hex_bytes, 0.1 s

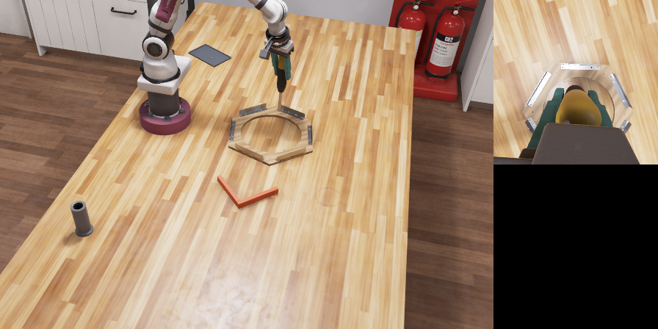R 133 918 1468, 16 96 22, 80 0 -60, 31. Camera 1107, 1 66 75, 100 -2 0

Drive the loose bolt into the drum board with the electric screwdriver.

87A7EF8548097F97EDFFF
